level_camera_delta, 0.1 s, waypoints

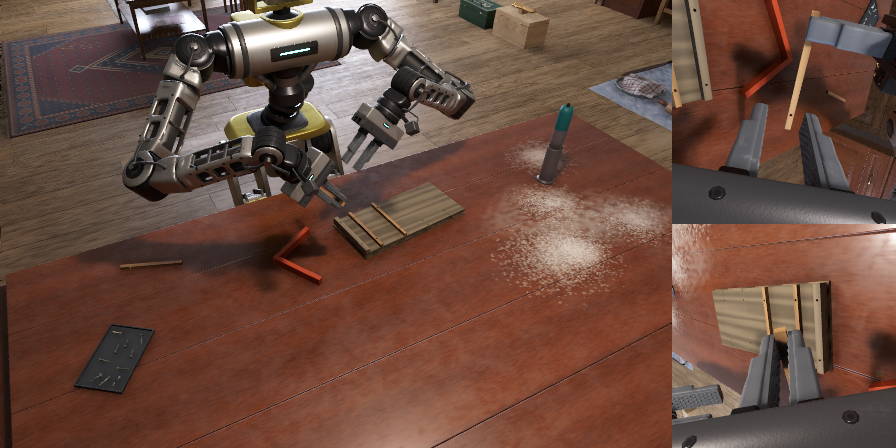R 0 706 906, 62 76 18, -59 61 -53, 9. L 34 673 1005, -59 70 -41, -69 -70 -19, 28. Base. Camera 880, 0 65 76, 100 1 0

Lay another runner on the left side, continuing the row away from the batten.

R526484513510510492491 L501500500500500500500 B500500500
